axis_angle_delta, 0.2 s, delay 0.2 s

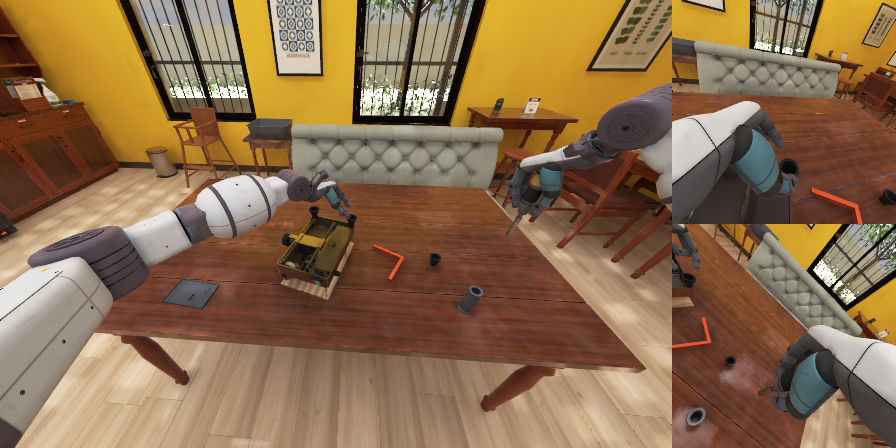R 707 -494 344, -6 -11 -99, 99 8 -7, 22, tips 21 31 152, 33 75 154, 8 73 154. L 918 -39 186, -6 -66 -74, -100 7 2, 34, tips 22 -21 153, 21 -95 155, 8 -54 93. Base. Head 0 38. Camera 216 0 662, 79 0 -62, 0 -100 0

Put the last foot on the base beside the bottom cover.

right position: 0.0 0.0 0.1; gripper: 0.7; thumb: 0.2 2.1 -0.6; index: -0.2 -1.4 -0.5; middle: 0.0 -0.6 -0.3
left position: -1.5 -6.9 0.9; rotation: 0.98 -0.21 0.00 2.1; gripper: 3.4; thumb: 0.0 0.0 0.0; index: 0.0 0.0 0.0; middle: 0.0 0.0 0.0
base: 0.0 0.0 0.0
head: -0.1 0.1
